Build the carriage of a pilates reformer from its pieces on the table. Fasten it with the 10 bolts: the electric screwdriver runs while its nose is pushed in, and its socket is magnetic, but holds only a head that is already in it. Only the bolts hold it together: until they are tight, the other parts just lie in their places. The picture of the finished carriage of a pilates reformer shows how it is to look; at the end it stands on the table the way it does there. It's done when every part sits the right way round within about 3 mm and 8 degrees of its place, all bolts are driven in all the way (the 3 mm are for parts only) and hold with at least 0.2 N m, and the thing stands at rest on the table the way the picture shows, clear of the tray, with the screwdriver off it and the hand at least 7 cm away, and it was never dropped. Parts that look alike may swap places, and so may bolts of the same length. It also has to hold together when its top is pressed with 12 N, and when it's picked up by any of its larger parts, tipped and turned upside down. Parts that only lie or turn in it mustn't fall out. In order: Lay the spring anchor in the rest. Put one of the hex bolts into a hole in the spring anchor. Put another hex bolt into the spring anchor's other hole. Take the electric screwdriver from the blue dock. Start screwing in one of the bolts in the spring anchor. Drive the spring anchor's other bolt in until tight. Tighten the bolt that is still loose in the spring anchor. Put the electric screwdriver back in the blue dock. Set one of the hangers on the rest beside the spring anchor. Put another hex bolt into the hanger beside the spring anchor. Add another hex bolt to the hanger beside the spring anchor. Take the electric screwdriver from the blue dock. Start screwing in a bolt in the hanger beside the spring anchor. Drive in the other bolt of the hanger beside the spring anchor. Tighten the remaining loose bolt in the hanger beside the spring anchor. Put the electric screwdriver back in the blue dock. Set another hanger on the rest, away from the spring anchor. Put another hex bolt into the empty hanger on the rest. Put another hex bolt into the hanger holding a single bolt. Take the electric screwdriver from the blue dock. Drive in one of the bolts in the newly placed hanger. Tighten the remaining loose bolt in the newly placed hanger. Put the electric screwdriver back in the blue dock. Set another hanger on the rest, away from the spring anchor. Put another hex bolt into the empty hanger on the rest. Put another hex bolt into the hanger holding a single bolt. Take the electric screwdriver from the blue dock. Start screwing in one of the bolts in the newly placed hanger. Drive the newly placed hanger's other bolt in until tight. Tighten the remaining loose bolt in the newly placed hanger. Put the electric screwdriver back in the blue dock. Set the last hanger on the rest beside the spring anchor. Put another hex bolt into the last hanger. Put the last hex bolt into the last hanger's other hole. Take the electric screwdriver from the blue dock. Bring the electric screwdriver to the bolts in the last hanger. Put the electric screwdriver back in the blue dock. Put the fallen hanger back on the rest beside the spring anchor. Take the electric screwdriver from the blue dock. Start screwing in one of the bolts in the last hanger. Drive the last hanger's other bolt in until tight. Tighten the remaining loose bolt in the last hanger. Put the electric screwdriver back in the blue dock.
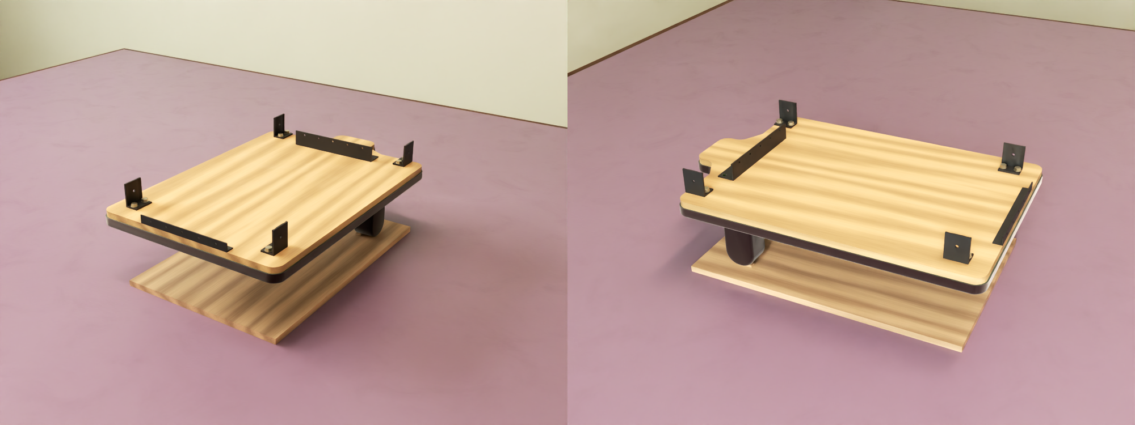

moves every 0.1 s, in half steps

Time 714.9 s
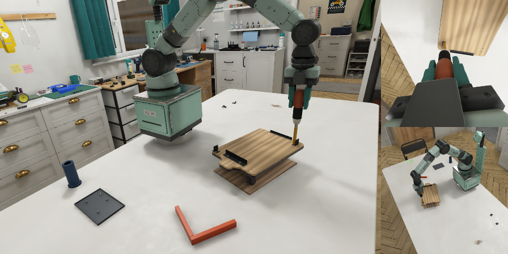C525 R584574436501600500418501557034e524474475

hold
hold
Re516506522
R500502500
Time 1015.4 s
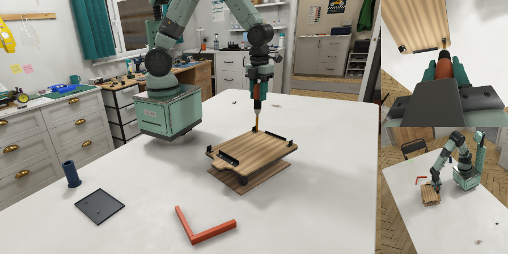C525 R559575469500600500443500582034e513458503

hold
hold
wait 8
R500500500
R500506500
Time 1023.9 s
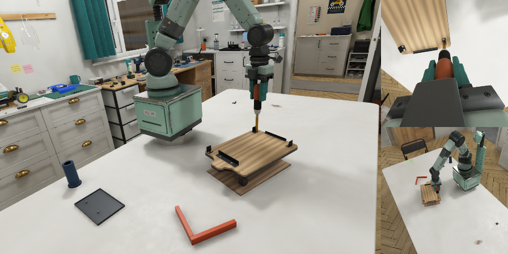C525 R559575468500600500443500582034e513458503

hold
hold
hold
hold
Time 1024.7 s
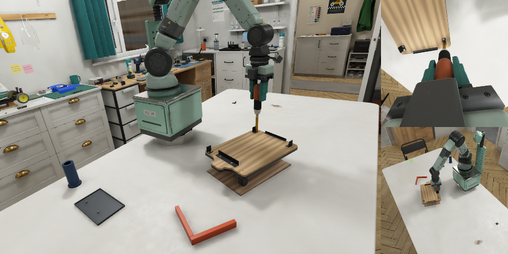C525 R559575468500600500443500582034e513458503

hold
hold
R500506500
R500512500
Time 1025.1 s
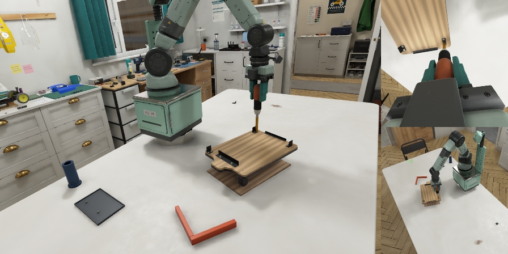C525 R559575468500600500443500582034e513458502

hold
R500504500
R500498500
R500494500
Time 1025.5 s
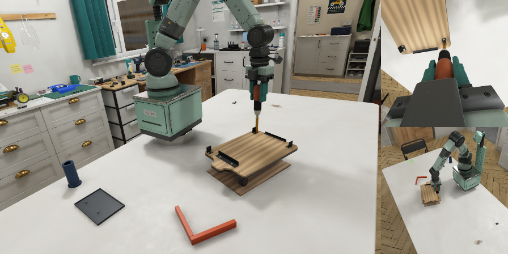C525 R559576468500600500443500582034e513459502

R500494502
hold
hold
hold
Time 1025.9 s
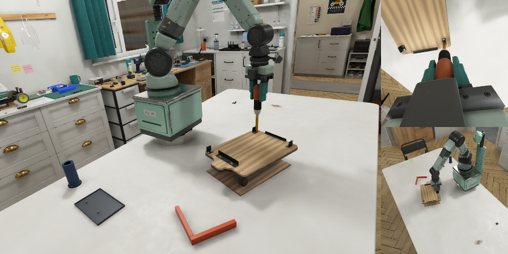C525 R559575468500600500443500582034e513458503

hold
R500498500
hold
hold
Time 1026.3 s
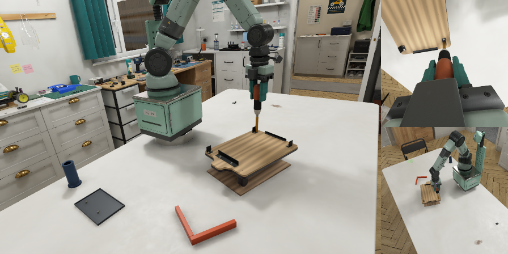C525 R559575468500600500443500582034e513458502

hold
hold
hold
hold
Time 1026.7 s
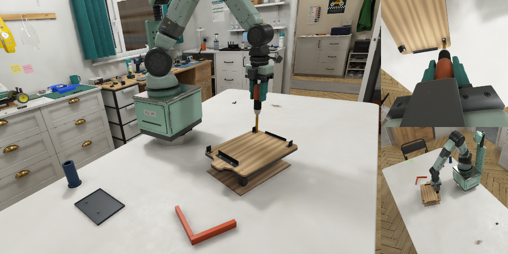C525 R559575468500600500443500582034e513458502

hold
hold
hold
hold
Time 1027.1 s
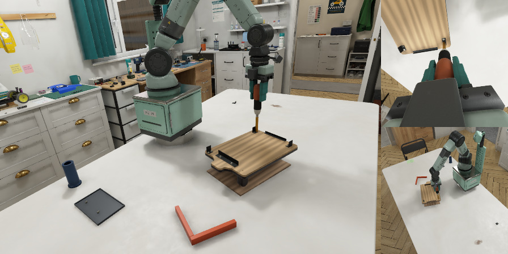C525 R559575468500600500443500582034e513458502

hold
hold
hold
hold
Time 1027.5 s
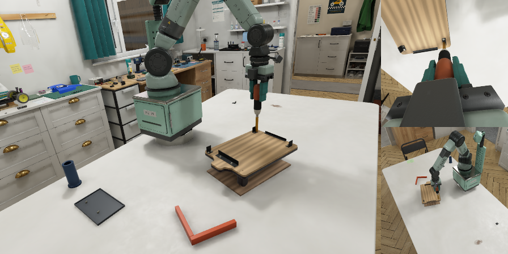C525 R559575468500600500443500582034e513458502

R500502500
R500508500
R500512500
hold
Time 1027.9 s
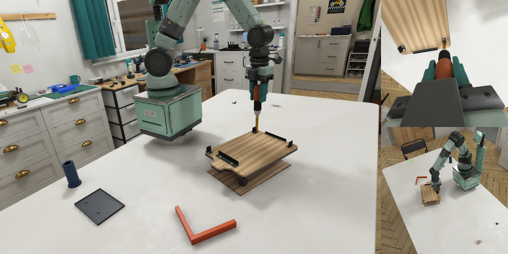C525 R559576468500600500443500582034e513459502

R500502500
R500496500
R500494502
R500494502
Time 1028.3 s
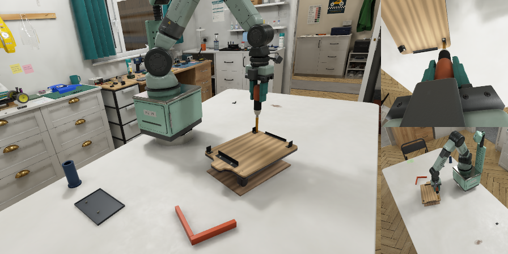C525 R559575468500600500443500582034e513458502

hold
R500496500
hold
hold
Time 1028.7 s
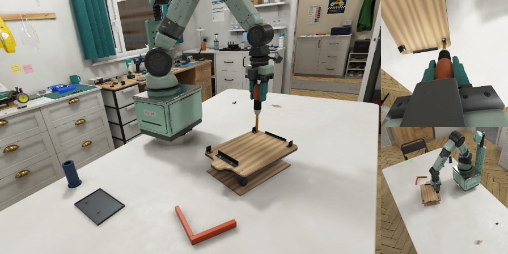C525 R559575468500600500443500582034e513458502

hold
hold
hold
hold
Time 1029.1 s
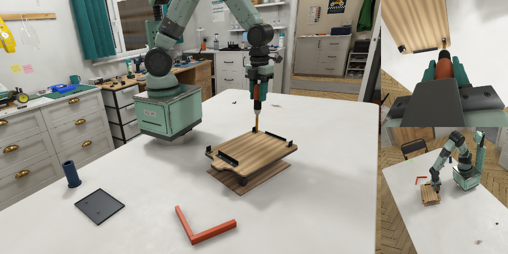C525 R559575468500600500443500582034e513458502

hold
hold
hold
hold
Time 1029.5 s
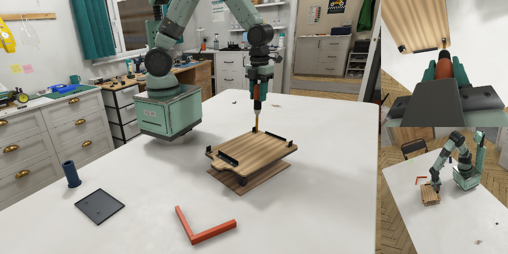C525 R559575468500600500443500582034e513458502

hold
hold
hold
hold
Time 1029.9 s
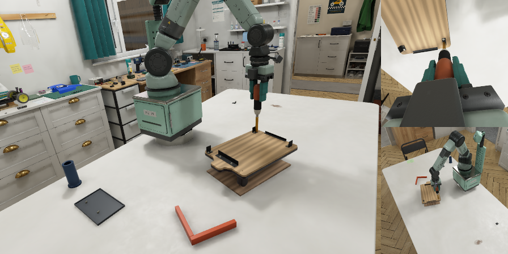C525 R559575468500600500443500582034e513458502

hold
hold
hold
hold
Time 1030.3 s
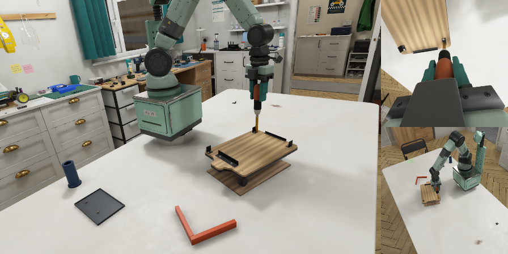C525 R559575468500600500443500582034e513458502

R500500500
R500506500
R500512500
hold
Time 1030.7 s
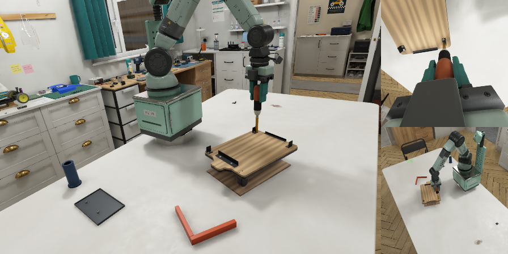C525 R559576468500600500443500582034e513459502

R500506500
R498498500
R498494500
R500494502
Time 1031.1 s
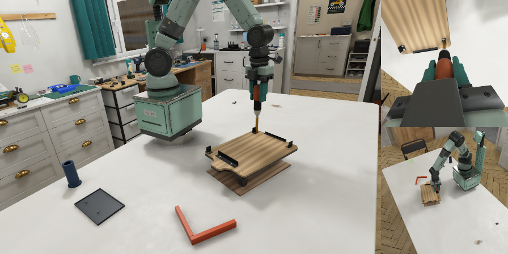C525 R559575468501600500443500582034e513458502

hold
hold
hold
hold
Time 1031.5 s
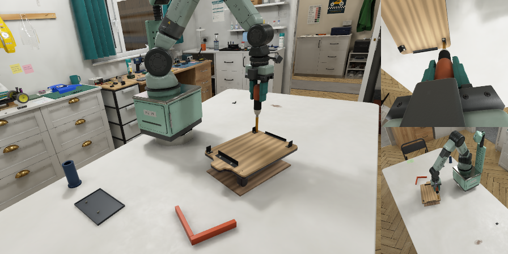C525 R559575468500600500443500582034e513458502

R500498500
hold
hold
hold
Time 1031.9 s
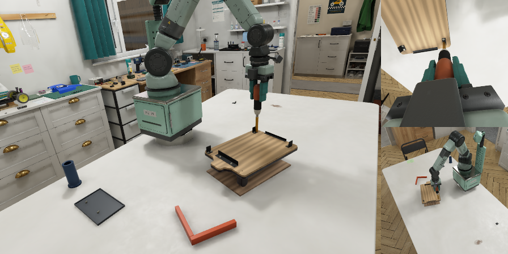C525 R559575468500600500443500582034e513458502

hold
hold
hold
hold
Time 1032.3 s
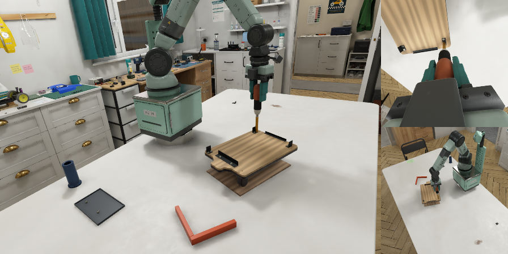C525 R559575468500600500443500582034e513458502

hold
hold
hold
hold
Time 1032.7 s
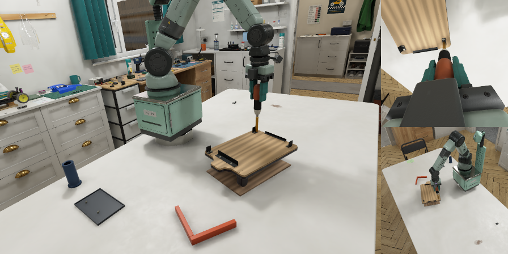C525 R559575468500600500443500582034e513458502

hold
hold
hold
R500504500
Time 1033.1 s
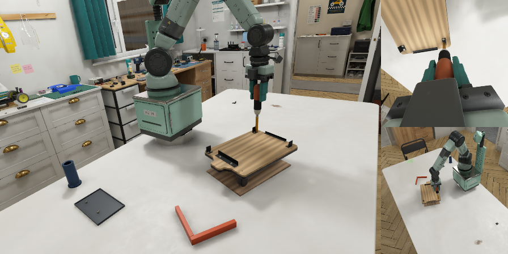C525 R559575468500600500443500582034e513458502

R500512500
R500512500
hold
R500500500
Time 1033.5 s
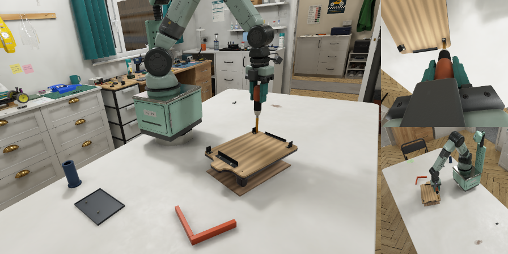C525 R559576468500600500442500581034e514459502

R500494500
R500494502
R500494502
hold
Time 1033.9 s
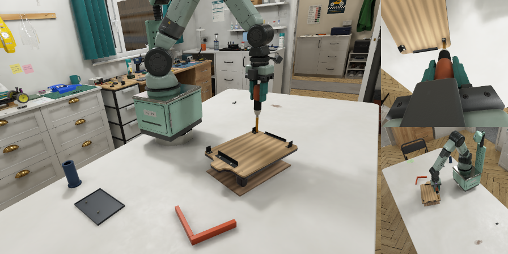C525 R559575468500600500443500582034e513458502

hold
hold
hold
R500498500
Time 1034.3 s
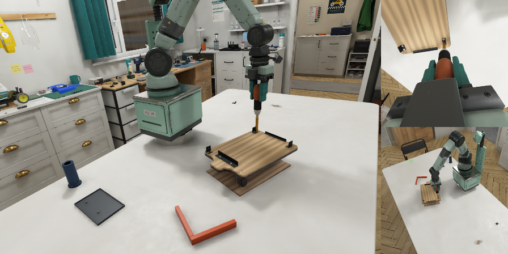C525 R559575468500600500443500582034e513458502

hold
hold
hold
hold
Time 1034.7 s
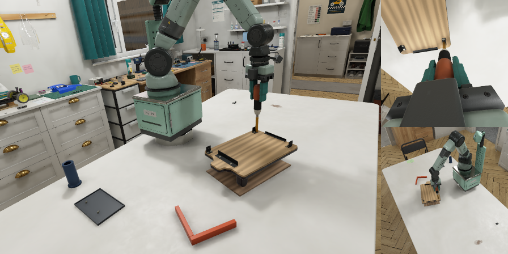C525 R559575467500600500443500582034e513458502

hold
hold
hold
hold
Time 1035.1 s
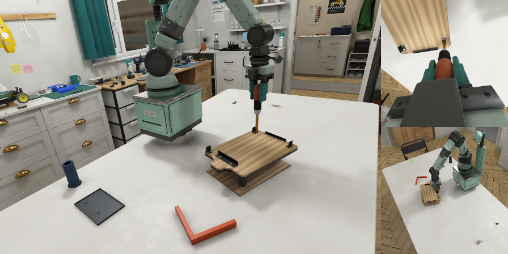C525 R559575467500600500443500582034e513458502

hold
hold
hold
hold
